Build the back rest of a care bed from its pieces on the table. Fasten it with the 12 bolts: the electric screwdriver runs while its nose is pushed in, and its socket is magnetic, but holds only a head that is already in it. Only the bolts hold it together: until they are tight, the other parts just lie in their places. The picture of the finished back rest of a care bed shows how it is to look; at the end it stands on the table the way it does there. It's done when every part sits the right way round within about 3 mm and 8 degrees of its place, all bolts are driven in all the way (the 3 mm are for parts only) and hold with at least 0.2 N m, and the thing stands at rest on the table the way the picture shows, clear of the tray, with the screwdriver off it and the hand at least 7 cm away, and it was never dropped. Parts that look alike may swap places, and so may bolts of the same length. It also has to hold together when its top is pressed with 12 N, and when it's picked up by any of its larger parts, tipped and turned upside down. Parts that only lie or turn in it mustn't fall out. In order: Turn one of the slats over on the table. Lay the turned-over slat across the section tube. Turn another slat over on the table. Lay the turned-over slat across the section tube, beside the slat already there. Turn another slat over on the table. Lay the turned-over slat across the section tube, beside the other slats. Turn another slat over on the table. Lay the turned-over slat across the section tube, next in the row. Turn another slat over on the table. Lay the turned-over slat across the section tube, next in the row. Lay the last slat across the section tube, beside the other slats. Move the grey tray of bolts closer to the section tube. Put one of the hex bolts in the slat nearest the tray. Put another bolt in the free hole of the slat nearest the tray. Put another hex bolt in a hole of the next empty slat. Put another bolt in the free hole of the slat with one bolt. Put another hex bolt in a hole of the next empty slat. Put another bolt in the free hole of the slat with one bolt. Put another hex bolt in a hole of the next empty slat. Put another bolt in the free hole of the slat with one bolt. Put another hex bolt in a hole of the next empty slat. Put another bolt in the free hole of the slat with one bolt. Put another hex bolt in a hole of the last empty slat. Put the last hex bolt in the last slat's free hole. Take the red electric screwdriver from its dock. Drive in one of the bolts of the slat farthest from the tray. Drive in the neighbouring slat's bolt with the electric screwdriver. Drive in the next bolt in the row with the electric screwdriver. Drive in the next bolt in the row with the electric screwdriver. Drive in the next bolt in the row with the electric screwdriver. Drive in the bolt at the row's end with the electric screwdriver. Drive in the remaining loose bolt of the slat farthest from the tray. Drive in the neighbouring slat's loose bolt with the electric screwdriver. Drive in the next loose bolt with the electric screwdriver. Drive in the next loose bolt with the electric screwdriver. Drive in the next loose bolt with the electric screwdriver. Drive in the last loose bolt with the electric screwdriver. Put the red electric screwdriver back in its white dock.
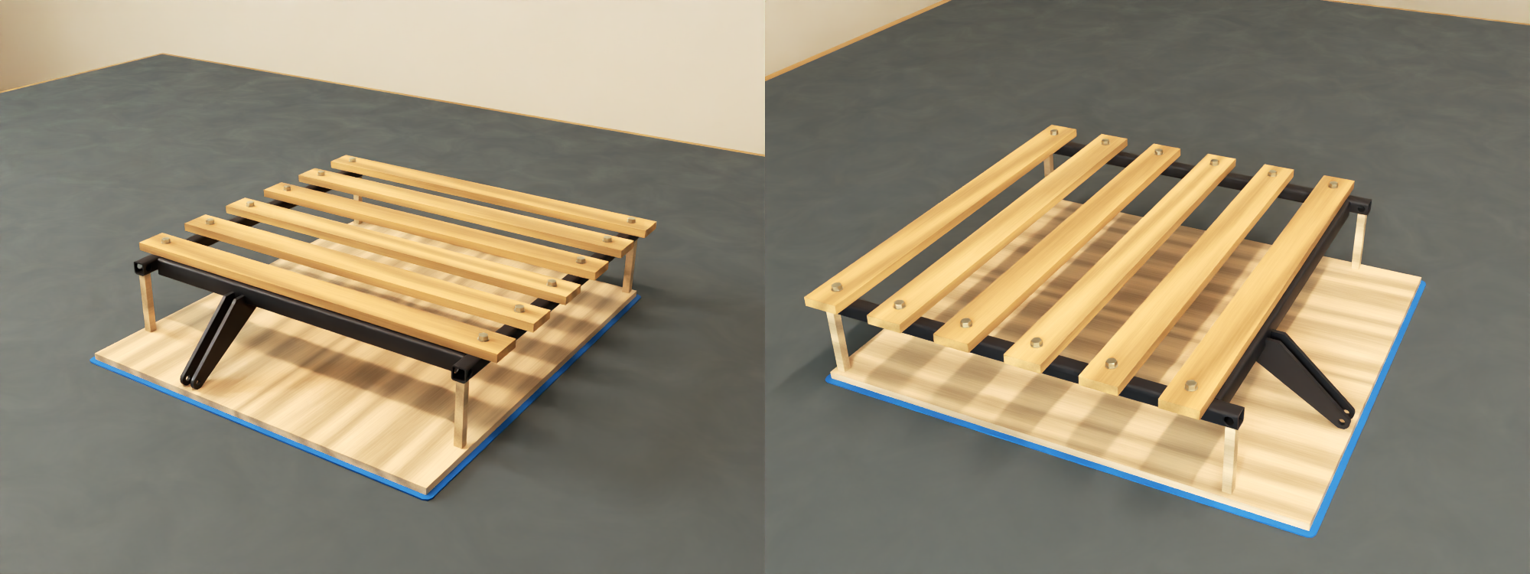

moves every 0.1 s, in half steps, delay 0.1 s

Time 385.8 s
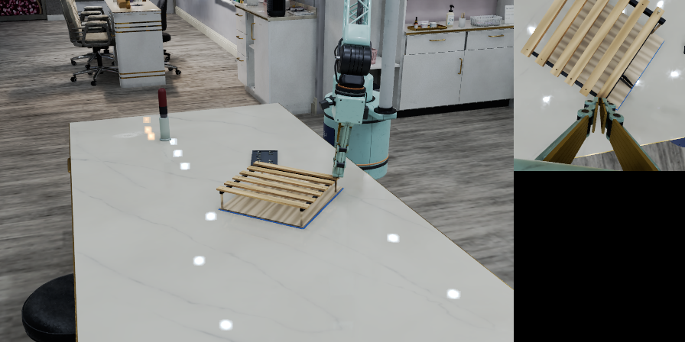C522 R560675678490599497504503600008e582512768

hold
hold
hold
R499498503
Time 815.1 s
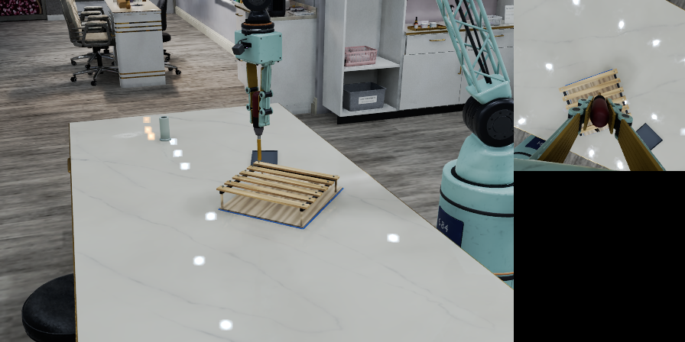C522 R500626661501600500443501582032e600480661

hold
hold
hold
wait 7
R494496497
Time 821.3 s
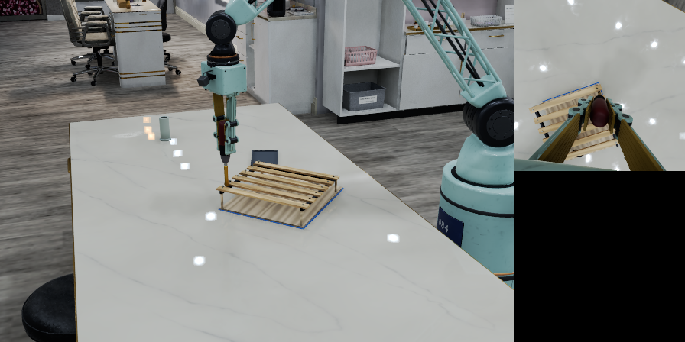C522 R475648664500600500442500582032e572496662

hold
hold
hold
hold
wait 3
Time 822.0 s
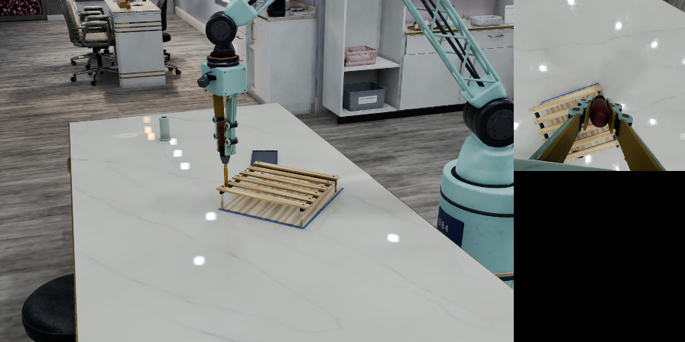C522 R475649664500600500442500582032e572497662

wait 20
R500496500
R500490500
R501484502
R503476501
R499476494
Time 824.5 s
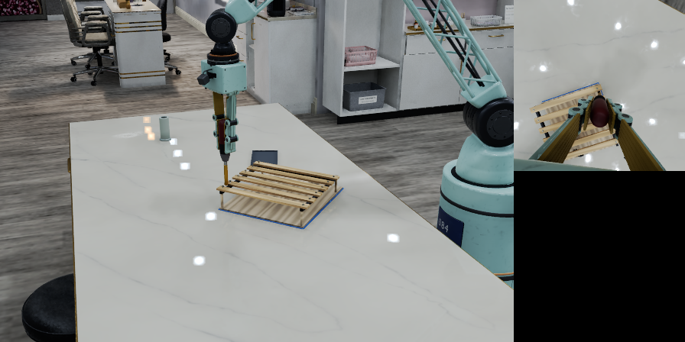C522 R475646664500600500442500582032e573496662

R492482481
R486492474501500497500
R487498473503500496500
R488502479503500496500
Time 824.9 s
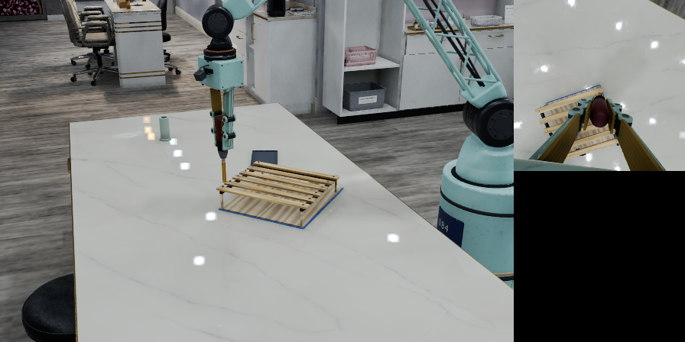C522 R473643660501600500442500582032e573496660

R495504491
hold
R500498500
hold
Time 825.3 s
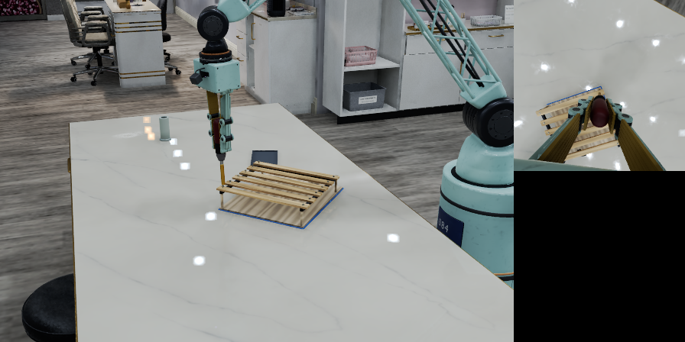C522 R472644658503600501443501582032e570498659

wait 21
R500500500
R501502502
R501504502
hold
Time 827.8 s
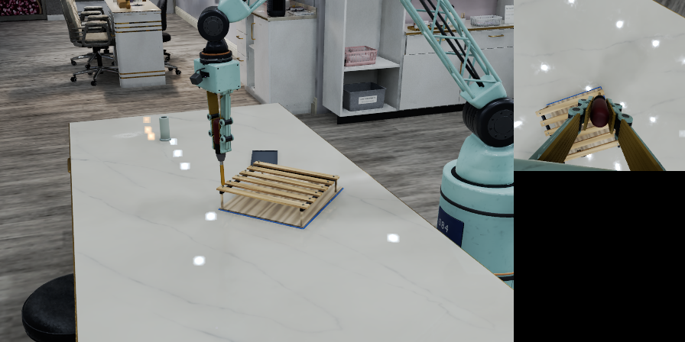C522 R472645658503600501443500582032e570498659

R500502500
hold
R498502501
R498502501500478500500
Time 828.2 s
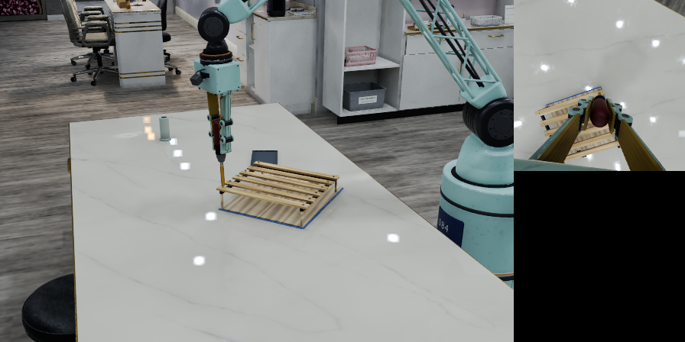C522 R472645658503600501443500582032e570498659

R497502499500444500500
R499502498500424500500
R502500499500420500500
R502498499500420500500
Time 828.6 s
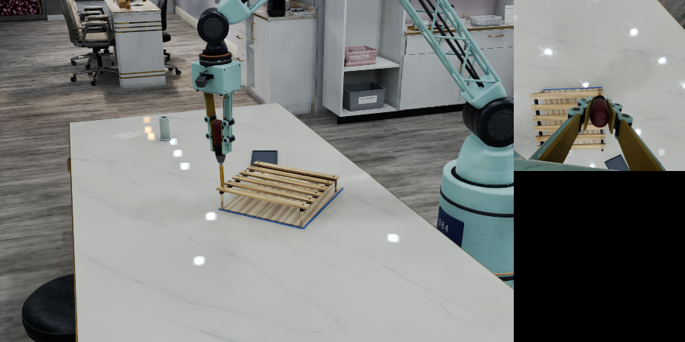C522 R472646658502600502417501556032e570498658

R500498500498420501500
R500498500500442500500
R500496500498478501500
R499498498500496500500
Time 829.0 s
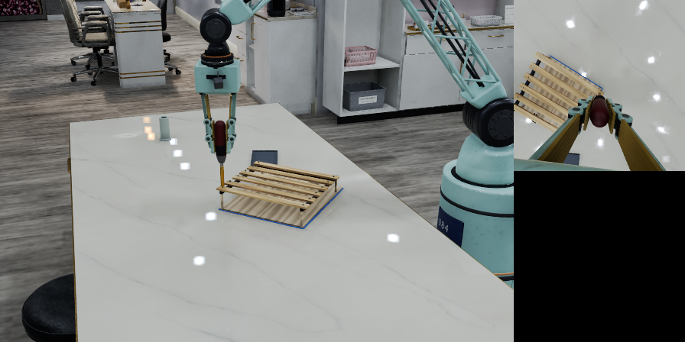C522 R472646658500600503400500504032e571497658

R500498500
hold
R500498500498500501500
hold
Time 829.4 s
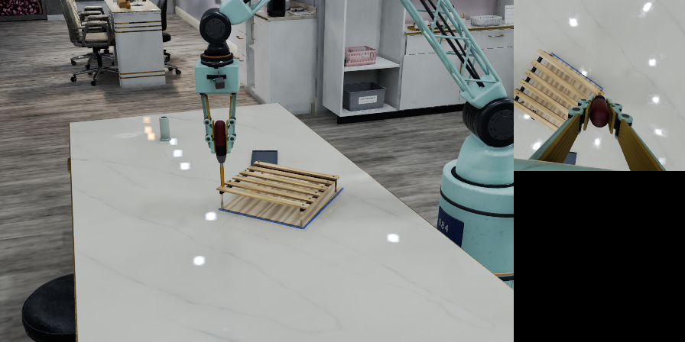C522 R472646658500600504400500502032e571497658

hold
hold
hold
hold
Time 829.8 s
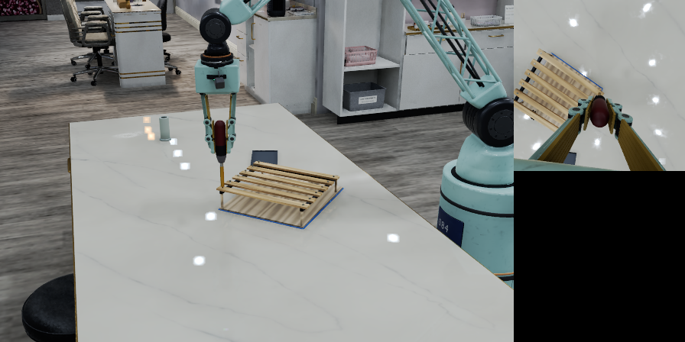C522 R472646658500600503400500502032e571497658

hold
hold
hold
hold
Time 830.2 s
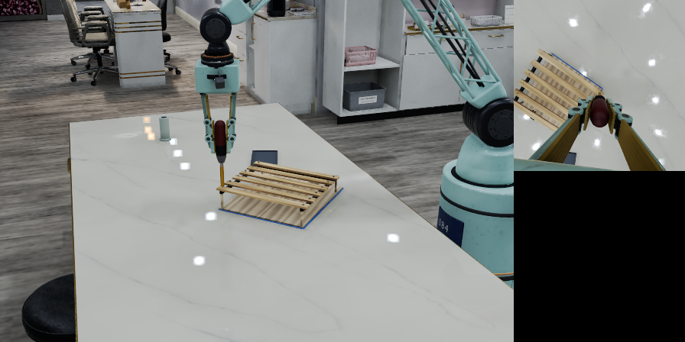C522 R472646658500600503400500502032e571497658

hold
hold
hold
hold
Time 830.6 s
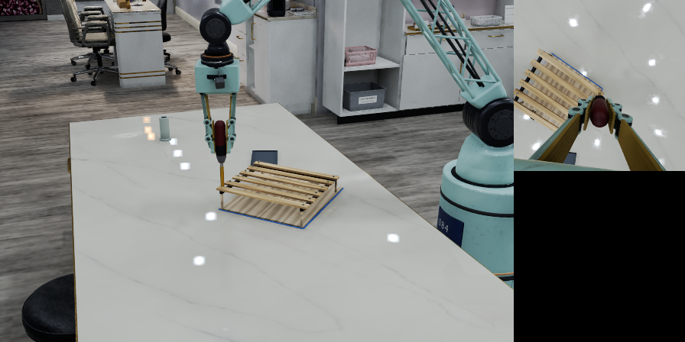C522 R472646658500600503400500502032e571497658

R500500500
R501502502
R503504501
R503506501
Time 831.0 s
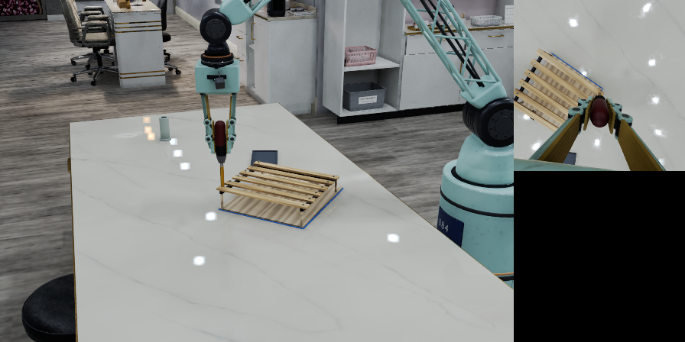C522 R472646658500600503400500502032e571497658

R500508500
R498508501
R498508501
R501508502
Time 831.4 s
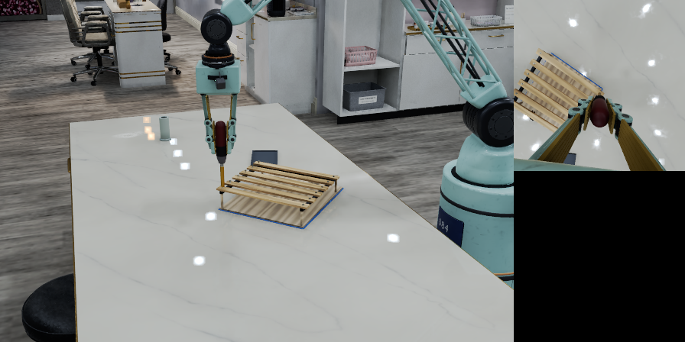C522 R472647658500600503400500502032e571498658

hold
R500506500500500500500
hold
hold
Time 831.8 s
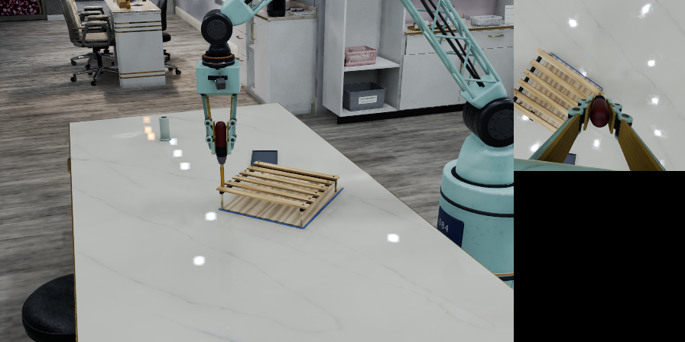C522 R472647658500600502400500501032e571497659

R502506499
hold
R502506499
hold
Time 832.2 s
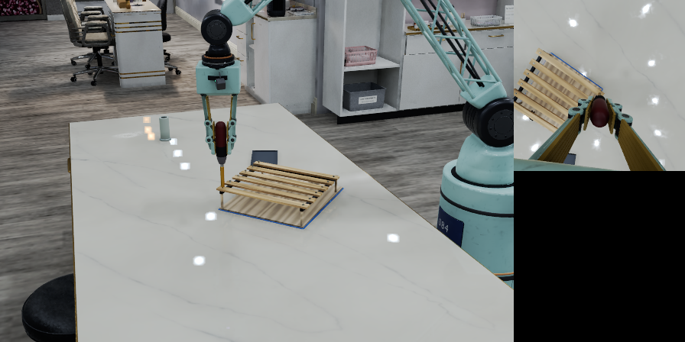C522 R472647658500600503400500501032e571497659

R500508500
hold
hold
hold
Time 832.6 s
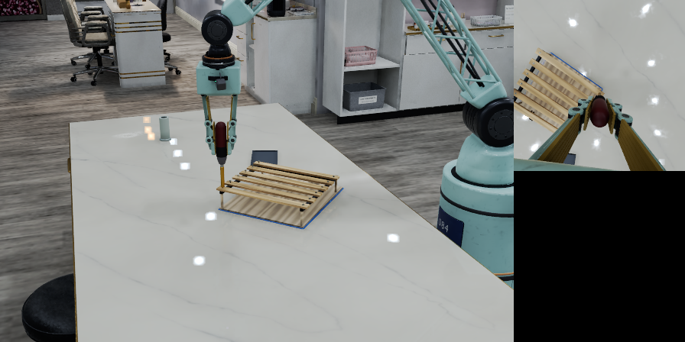C522 R472647658500600503400500501032e571497659

hold
hold
hold
hold
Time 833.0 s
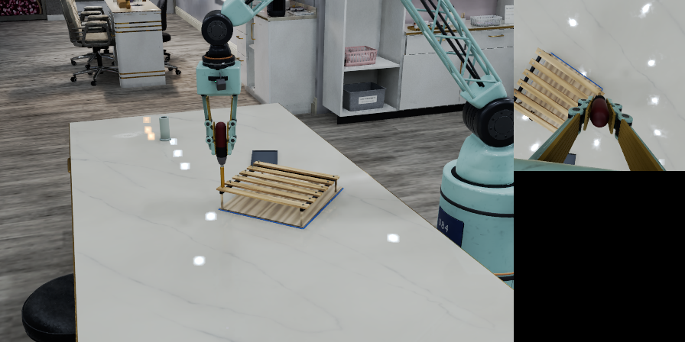C522 R472647658500600503400499501032e571497658

hold
R500504500
R502502499
R500504500
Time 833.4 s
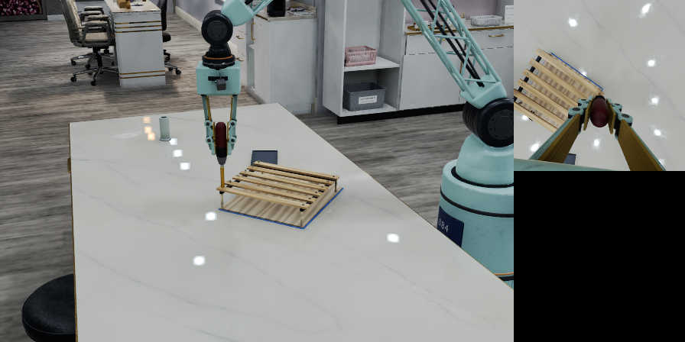C522 R472647658500600503400500501032e571497658

hold
hold
hold
R501506502
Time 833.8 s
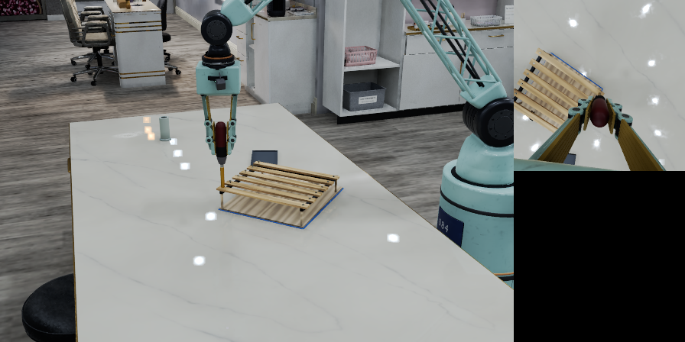C522 R472647658500600502400500501032e571497659

hold
hold
R500506500
hold
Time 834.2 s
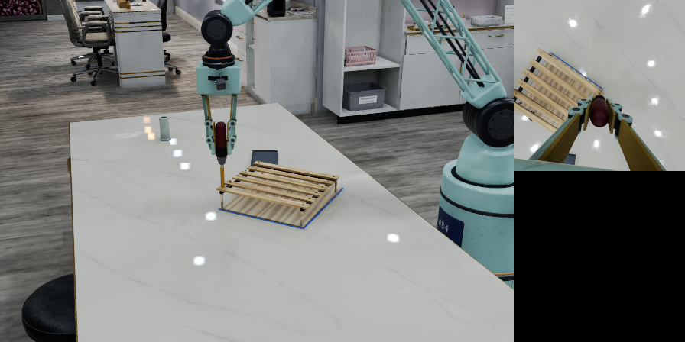C522 R472647658500600502400500501032e571497659

hold
R500506500
hold
hold
